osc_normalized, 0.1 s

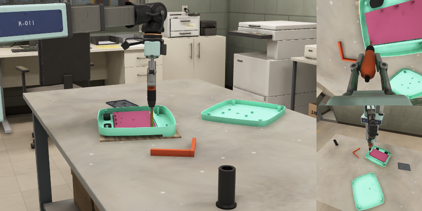R 661 170 189, -8 -10 -99, 43 89 -13, 31. Base. Camera 55 -1239 473, 40 89 -23, 91 -41 -1

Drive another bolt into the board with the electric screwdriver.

[-0.009, -0.007, 0.006, 0.008, -0.009, -0.001, 0.60, 0.000, 0.000, 0.000]
